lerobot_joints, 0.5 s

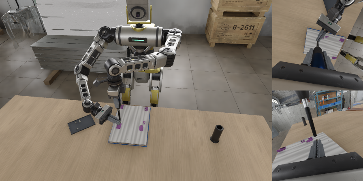R joints 38 34 -56 73 -43 43 -95, 524 -51 835, 27 94 -20, 96 -28 0, 2. L joints 93 -4 -83 51 -92 97 -33, 526 -40 988, 0 0 -100, -100 -4 0, 31. Torso joints 391. Base. Camera 1140 176 1590, -76 -15 -63, -17 99 -3
{"right_j1.pos": 38.4, "right_j2.pos": 33.6, "right_j3.pos": -55.9, "right_j4.pos": 72.6, "right_j5.pos": -43.5, "right_j6.pos": 42.8, "right_j7.pos": -95.3, "right_grip.pos": 2, "left_j1.pos": 92.8, "left_j2.pos": -4.0, "left_j3.pos": -82.8, "left_j4.pos": 50.9, "left_j5.pos": -92.3, "left_j6.pos": 97.3, "left_j7.pos": -33.0, "left_grip.pos": 28, "t1.pos": 391.1, "forward.pos": 0.0, "left.pos": 0.0, "turn_left.pos": 0.0}

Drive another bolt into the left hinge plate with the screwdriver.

{"right_j1.pos": 46.5, "right_j2.pos": 46.5, "right_j3.pos": -65.1, "right_j4.pos": 81.4, "right_j5.pos": -54.7, "right_j6.pos": 42.9, "right_j7.pos": -81.7, "right_grip.pos": 4, "left_j1.pos": 92.9, "left_j2.pos": -4.0, "left_j3.pos": -82.8, "left_j4.pos": 50.8, "left_j5.pos": -92.2, "left_j6.pos": 97.4, "left_j7.pos": -33.0, "left_grip.pos": 0, "t1.pos": 391.3, "forward.pos": -0.1, "left.pos": 0.0, "turn_left.pos": 0.0}
